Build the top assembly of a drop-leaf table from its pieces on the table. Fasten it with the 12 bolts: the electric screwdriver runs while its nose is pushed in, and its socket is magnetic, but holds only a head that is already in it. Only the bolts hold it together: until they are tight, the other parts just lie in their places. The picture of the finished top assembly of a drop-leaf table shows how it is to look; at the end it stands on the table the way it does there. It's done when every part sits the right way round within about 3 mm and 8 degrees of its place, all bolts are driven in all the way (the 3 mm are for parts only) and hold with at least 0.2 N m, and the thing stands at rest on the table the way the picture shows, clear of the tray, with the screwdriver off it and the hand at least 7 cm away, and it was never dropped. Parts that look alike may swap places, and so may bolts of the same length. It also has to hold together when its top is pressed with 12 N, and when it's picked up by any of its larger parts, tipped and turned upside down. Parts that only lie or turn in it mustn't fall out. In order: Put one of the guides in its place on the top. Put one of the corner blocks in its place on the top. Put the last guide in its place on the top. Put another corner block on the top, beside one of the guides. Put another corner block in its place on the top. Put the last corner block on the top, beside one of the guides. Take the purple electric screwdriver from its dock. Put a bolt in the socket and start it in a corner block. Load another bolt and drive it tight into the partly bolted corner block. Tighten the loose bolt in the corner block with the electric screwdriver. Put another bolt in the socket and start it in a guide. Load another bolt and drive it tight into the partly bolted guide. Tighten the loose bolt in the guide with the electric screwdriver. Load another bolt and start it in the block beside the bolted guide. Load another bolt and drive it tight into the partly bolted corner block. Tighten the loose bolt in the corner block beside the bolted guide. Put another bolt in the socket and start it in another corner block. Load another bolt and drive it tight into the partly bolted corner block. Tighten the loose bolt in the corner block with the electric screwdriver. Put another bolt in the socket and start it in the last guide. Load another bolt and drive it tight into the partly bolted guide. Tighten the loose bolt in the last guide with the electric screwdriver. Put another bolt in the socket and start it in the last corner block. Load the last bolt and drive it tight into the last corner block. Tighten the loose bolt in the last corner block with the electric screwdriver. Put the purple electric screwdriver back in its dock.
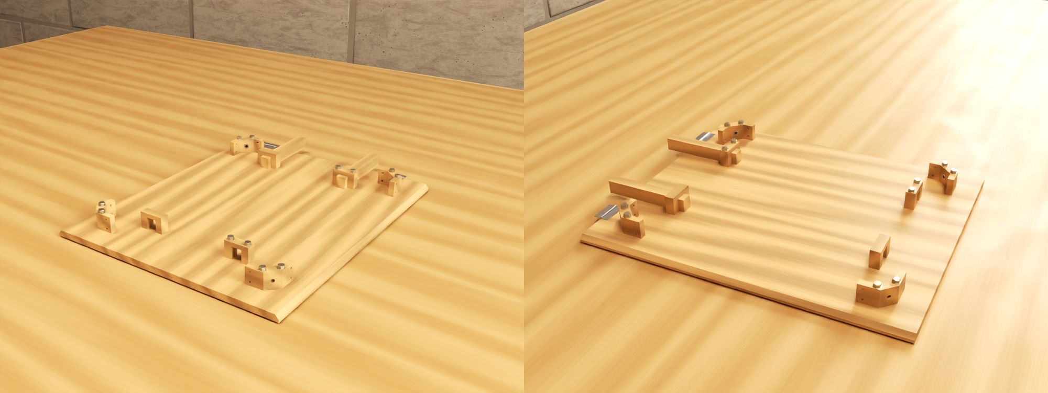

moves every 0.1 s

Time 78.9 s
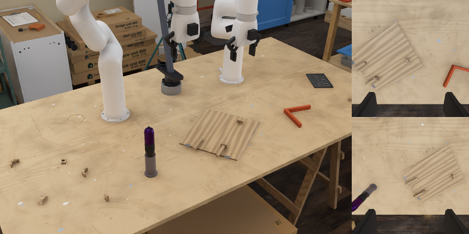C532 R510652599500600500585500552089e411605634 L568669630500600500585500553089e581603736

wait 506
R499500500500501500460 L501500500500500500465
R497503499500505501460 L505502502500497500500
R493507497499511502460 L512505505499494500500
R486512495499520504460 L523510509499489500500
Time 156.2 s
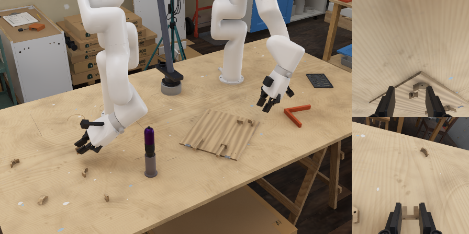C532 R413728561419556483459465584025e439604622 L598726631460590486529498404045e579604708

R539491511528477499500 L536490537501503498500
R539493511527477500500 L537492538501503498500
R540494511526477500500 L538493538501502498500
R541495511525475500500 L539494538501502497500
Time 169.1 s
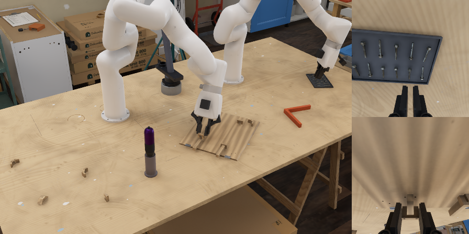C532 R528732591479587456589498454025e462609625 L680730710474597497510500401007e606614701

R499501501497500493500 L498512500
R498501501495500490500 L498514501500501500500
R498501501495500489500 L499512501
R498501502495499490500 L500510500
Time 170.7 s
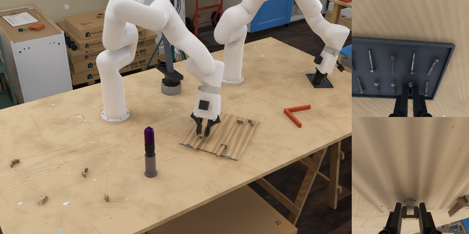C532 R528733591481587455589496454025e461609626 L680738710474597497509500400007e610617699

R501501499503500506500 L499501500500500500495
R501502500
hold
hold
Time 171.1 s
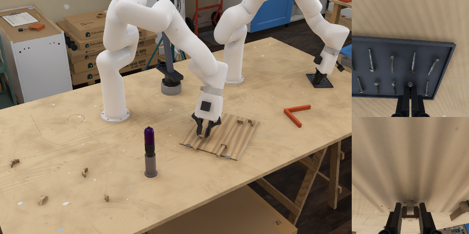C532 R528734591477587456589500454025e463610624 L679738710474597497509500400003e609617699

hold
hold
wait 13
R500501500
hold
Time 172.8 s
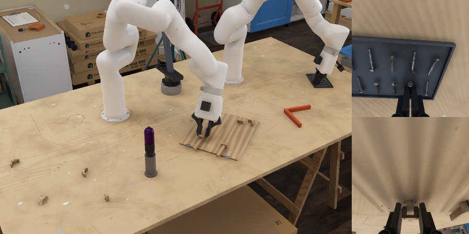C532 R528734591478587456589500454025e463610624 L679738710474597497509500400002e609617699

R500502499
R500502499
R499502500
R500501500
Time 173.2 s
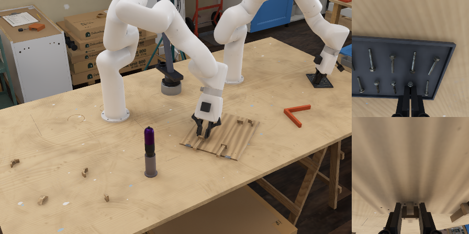C532 R528735591478587456589500454025e464610624 L679738710474597497509500400002e609617699

R499502500
hold
R500502500
hold
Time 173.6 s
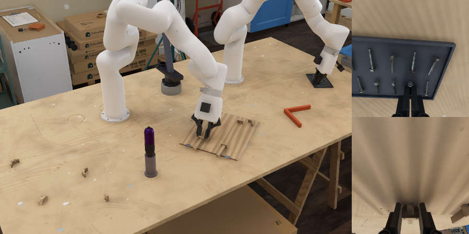C532 R528735591478587456589500454025e464610623 L679738710474597497509500400002e609617699

hold
R500501500
hold
R500502500
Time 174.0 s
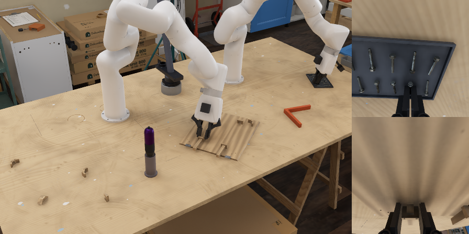C532 R528736591478587456589500454025e465610623 L679738710474597497509500400002e609617699

hold
hold
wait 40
R500500500500500500514
R500500500500500500504
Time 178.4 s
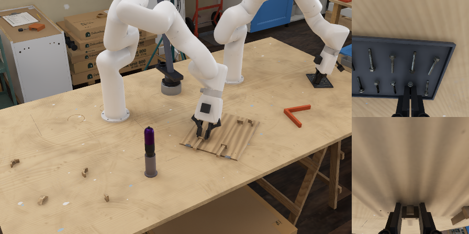C532 R528736591478587456589500454025e465611623 L679738710474597497509500400002e609617699

hold
hold
hold
R500496500
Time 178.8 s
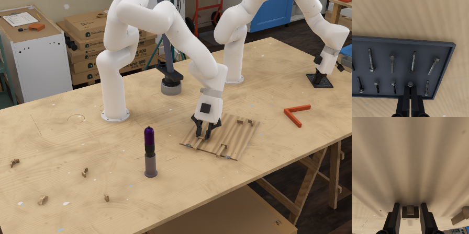C532 R528736591477587456589500454029e465611623 L679738710474597497509500400002e609617699

R500490500
R500480498500501500500
R497471495501503499500
R493462491502506498500
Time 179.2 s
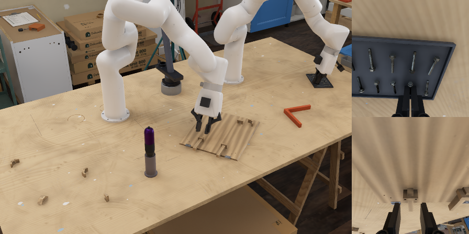C532 R527727590477588457588499452029e460608626 L679738710474597497509500400002e609617699

R488456487502508497493
R486452483503510497500
R484451480503511497500
R485451480503512497500
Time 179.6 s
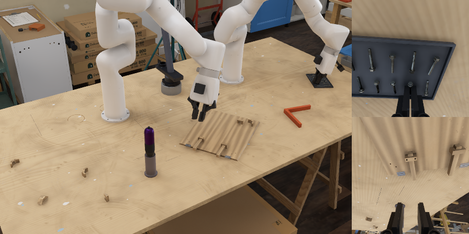C532 R521707583476590464580497440022e447603634 L679738710474597497509500400002e609617699

R485451481503511497500 L500501500
R484452481503512497500
R484454481503512497500
R482455478503514497500
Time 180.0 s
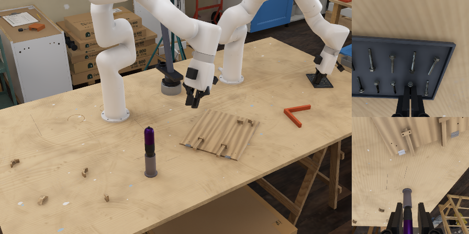C532 R515687575476593471569495428022e439602640 L679738710474597497509500400002e609617699

R480457476503515497500
R475460473503518497500
R472465470504520498500
R469472466505522498500
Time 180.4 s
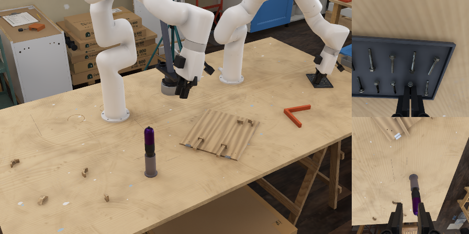C532 R504672564474595482548496412022e436602641 L679738710474597497509500400002e609617699

R468478464505524498500
R468484463505525499500
R467490461505525500500
R465495460505526502500
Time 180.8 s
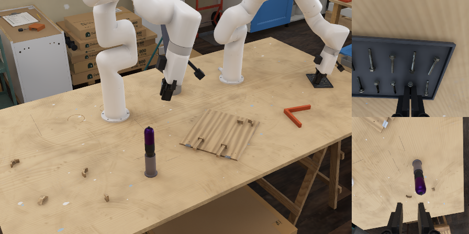C532 R490666549473596498514502401022e440602633 L679738710474597497509500400002e609617699

R464499460504527503500
R464505461504526503500
R464511462504525504500
R465517462504524505500
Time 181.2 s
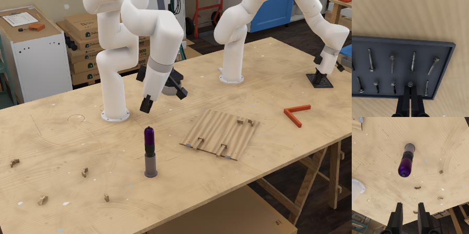C532 R475668533470594515476508403022e445605619 L679738710474597497509500400002e609617699

R467524464504523506500
R469528466503522506500
R473533469503520506500
R478537472502517506500
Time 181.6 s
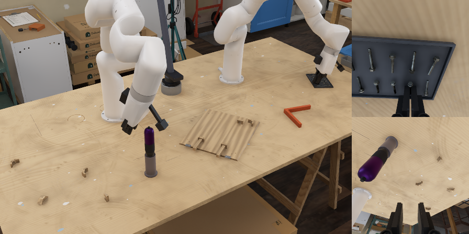C532 R463680519470591529448509415022e449613603 L679738710474597497509500400002e609617699

R479543475502515506500
R481545479501513505500
R483544480501512505500
R484545482501511505500
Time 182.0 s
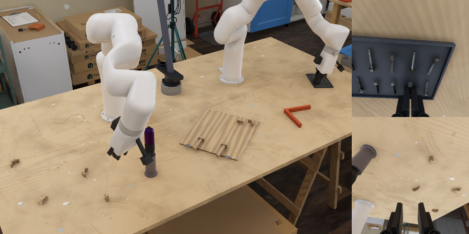C532 R455699510469587537432507427022e451624589 L679738710474597497509500400002e609617699

R485547483501510505500
R484547482501510505500
R486548483501510505500
R486545486501510505500
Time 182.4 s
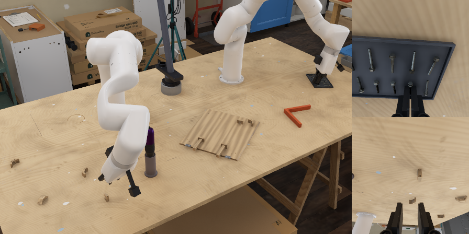C532 R448718503468584544421503438022e451639578 L679738710474597497509500400002e609617699

R489538489500507504500
R493529493500504503500
R495521498
R498512501
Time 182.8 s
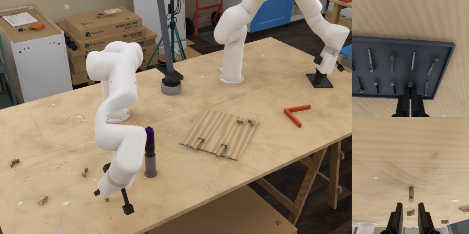C532 R446729501468583546418500443022e451649573 L679738710474597497509500400002e609617699

hold
hold
hold
hold
R500500500
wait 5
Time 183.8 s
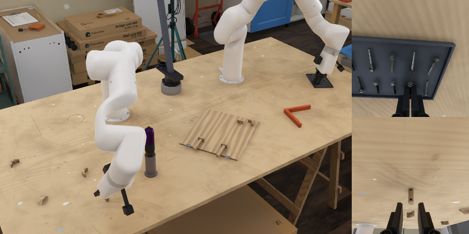C532 R445730501468583546418500443022e451648573 L679738710474597497509500400002e609617699

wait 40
R500501500
R499505501
R497511503
R496514505500501500500
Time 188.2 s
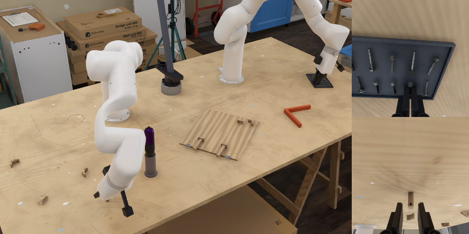C532 R445733502468583546418500443022e451648573 L679738710474597497509500400002e609617699

R497513504
R498510503
R499508502
R499505501
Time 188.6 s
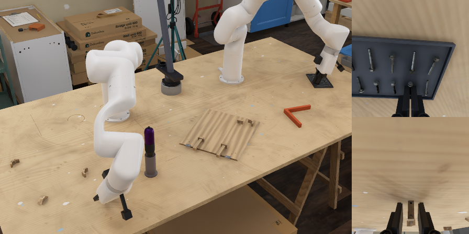C532 R444737503468583546418500443022e451648573 L679738710474597497509500400002e609617699

R500502500
R499502500
hold
R499501500
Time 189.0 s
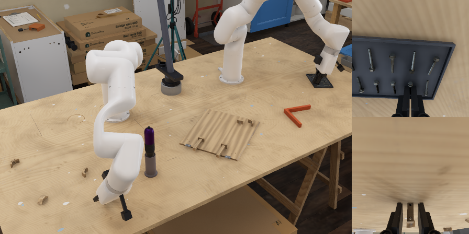C532 R444738503468583546418500443022e451648573 L679738710474597497509500400002e609617699

R500501500
hold
R500500500500500500478
R500500500
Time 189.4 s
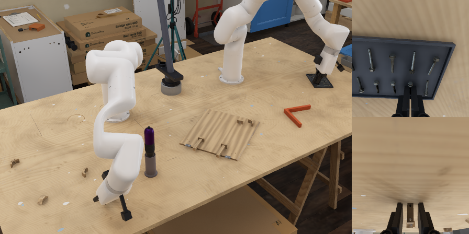C532 R444738504468583546418500443018e451648573 L679738710474597497509500400002e609617699

hold
hold
hold
hold
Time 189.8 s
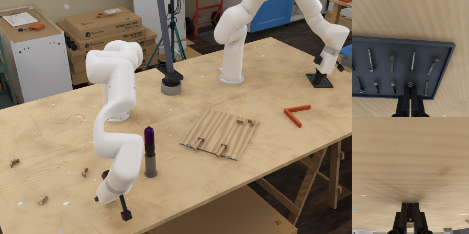C532 R444738503468583546418500443009e451648573 L679738710474597497509500400002e609617699

hold
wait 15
R500497500
R500491500
R502481502501498499500
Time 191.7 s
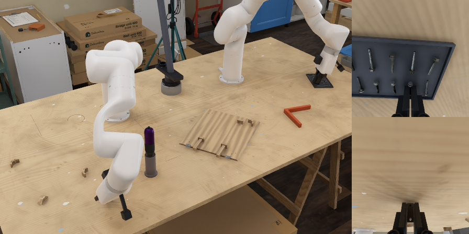C532 R444736504468583546418500443009e451647573 L679738710474597497509500400002e609617699

R505471506502496498500
R510463512503492497500
R514458518505488496500
R517454522506484495500
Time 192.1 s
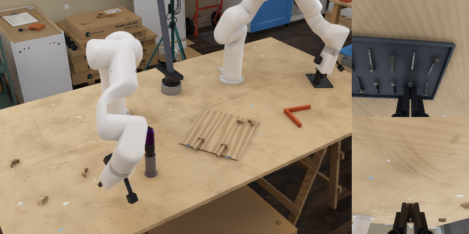C532 R448722508467583546425506434009e451638579 L679738710474597497509500400002e609617699

R518453523507484495500
R520451523507483494500
R519452524508484494500
R518452525508484495500
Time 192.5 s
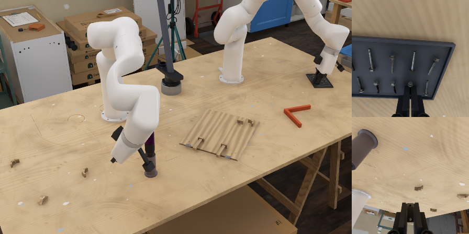C532 R455702518463582545444518420009e452626588 L679738710474597498509500400002e609617699

R519454525508484495500
R521455526509483494500
R522456528510481494500
R524459530511479493500
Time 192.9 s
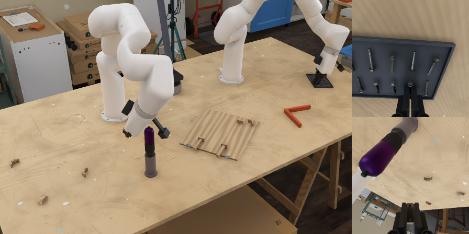C532 R463684528459580544467532411009e452619596 L679738710474597497509500400002e609617699

R527464535513477492500
R528471537514477492500
R530476539515475492500
R533480541516473491500
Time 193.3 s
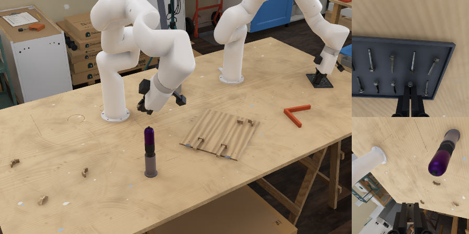C532 R475670543453577543503551414009e453614604 L679738710474597497509500400002e609617699

R532487541517473491500
R534492543519473490500
R536495544520472490500
R536498544520473490500
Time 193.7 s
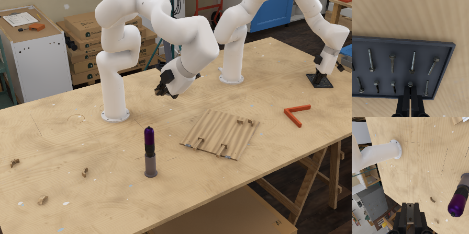C532 R490666561447573542542566438009e456612609 L679738710474597497509500400002e609617699

R535500543520474491500
R534502542520474491500
R535503542520474491500
R533505542521475491500
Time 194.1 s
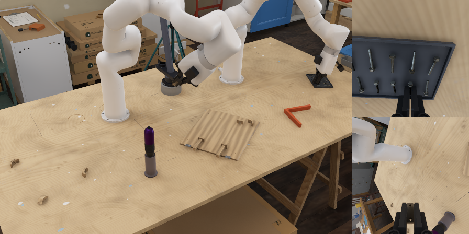C532 R504667578440569541568570480009e461613610 L679738710474597497509500400002e609617699

R532510543522476491500
R532515543522477491500
R531521540520478492500
R531528539520479493500
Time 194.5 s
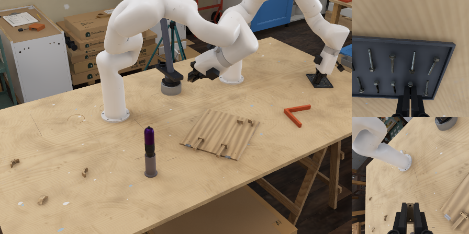C532 R518672595435565540576560525009e468617609 L679738710474597497509500400002e609617699

R530532537519481493500
R527536533518483493500
R525540531517484494500
R523544527515486495500
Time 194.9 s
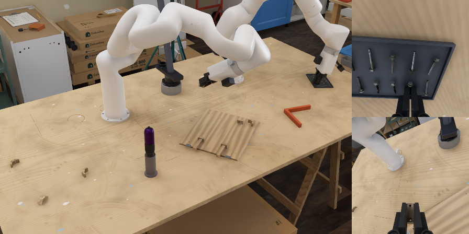C532 R530687609431561539570542558009e477626607 L679738710474597497509500400002e609617699

R522547525515487495500
R520547525514488494500
R520548526514488495500
R521547526514488495500
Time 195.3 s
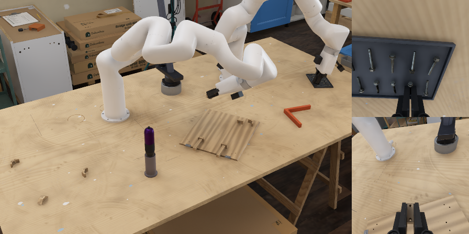C532 R538706620428558538560523577009e487638605 L679738710474597497509500400002e609617699

R521548526514488495500
R517546523513489495500
R513541519511491496500
R509532512507494497500
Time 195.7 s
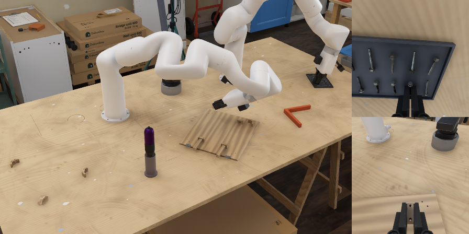C532 R546725629425555537547504588009e497654608 L679738710474597497509500400002e609617699

R504522506
R501514501501500499500
hold
hold
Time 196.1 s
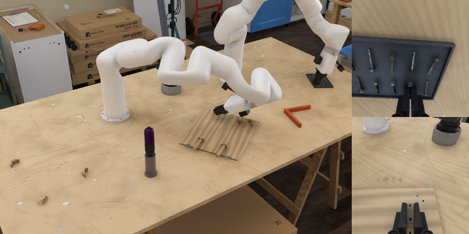C532 R547732631425555538545500589009e499659608 L679738710474597497509500400002e609617699

hold
hold
R500500500
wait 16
R501501499
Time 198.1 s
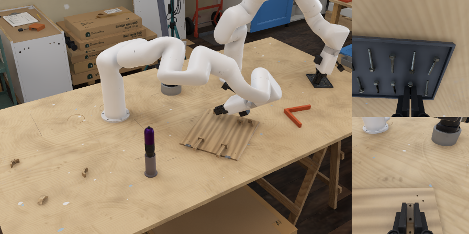C532 R547732631426555538545500589009e499658608 L679738710474597497509500400002e609617699

R505504498
R507507496
R506508497
R504507497
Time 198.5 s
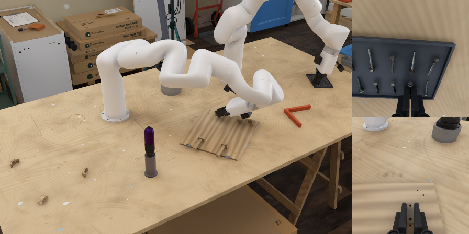C532 R549734629426555538546500589009e500663610 L679738710474597497509500400002e609617699

R502505499
R501503499
R500502500
R500502500
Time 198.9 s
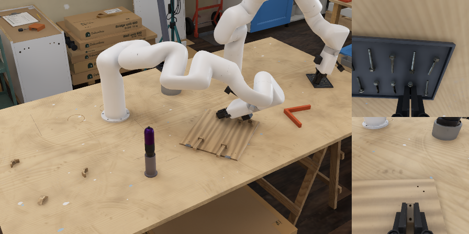C532 R550735629426555538546500589009e501665611 L679738710474597497509500400002e609617699

R500502500
hold
hold
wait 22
R500501500500500500514
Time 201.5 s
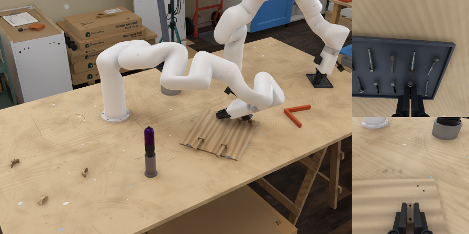C532 R550736629426555538545500589009e501665611 L679738710474597497509500400002e609617699

R500501500500500500504
hold
hold
hold
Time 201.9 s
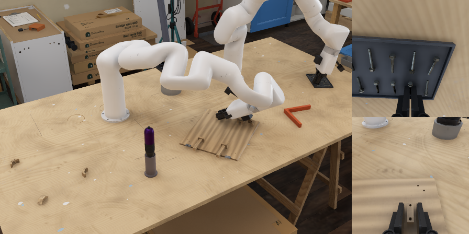C532 R550736629426555538546500589013e501665611 L679738710474597497509500400002e609617699

hold
R500498500
R500493500
R499485499499500500500
